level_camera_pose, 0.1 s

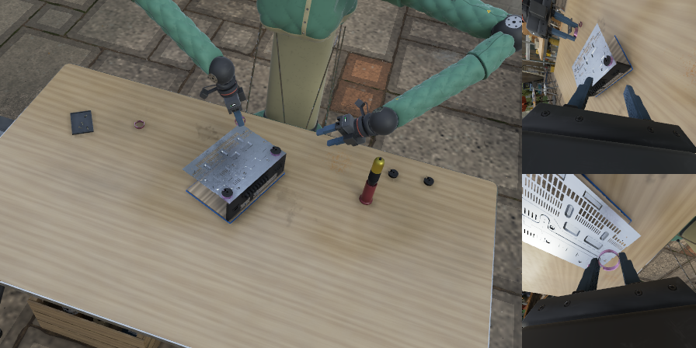R 24 1358 1372, 33 94 -7, -19 14 97, 36. L 309 1317 1265, -75 63 21, 65 76 4, 56. Base. Camera 1554, 6 77 64, 100 -7 0
R506839593533594493481514597036 L577829566425563521565576504056 B500500500

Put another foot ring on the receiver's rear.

R508844599511599499470505595032 L590832568435573520575566506056
